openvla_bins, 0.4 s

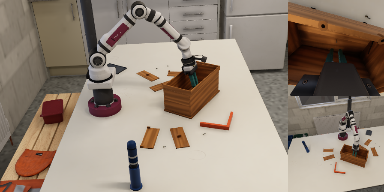R 268 -36 1860, 30 88 36, 47 -46 75, 16. Camera 975, -8 -87 -49

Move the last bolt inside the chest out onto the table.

130 147 139 128 128 128 52
